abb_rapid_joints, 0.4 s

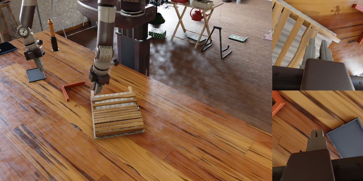R joints 2 48 55 52 31 34 -73, 456 -140 83, -7 29 -95, 68 -69 -26, 2. L joints 26 43 43 75 34 31 -70, 419 293 130, 3 -30 -95, -22 -93 29, 13. Torso joints 830. Base. Camera 1026 1089 825, -60 -55 -58, -67 74 0
T_ROB_R: MoveAbsJ [2.1,48.5,54.9,51.9,31.1,33.8,-73.4], vmax, fine, tool0;
T_ROB_R: g_MoveTo 1.6;
T_ROB_L: MoveAbsJ [26.0,42.5,43.4,74.6,34.2,30.5,-69.9], vmax, fine, tool0;
T_ROB_L: g_MoveTo 13.0;
Set_torso [830.2];
Set_base [0.0,0.0,0.0];

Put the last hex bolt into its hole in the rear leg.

T_ROB_R: MoveAbsJ [1.3,50.5,49.5,55.4,41.7,37.7,-42.0], vmax, fine, tool0;
T_ROB_R: g_MoveTo 0.2;
T_ROB_L: MoveAbsJ [18.1,39.6,48.7,70.5,45.1,37.4,-94.9], vmax, fine, tool0;
Set_base [0.0,-0.2,0.0];
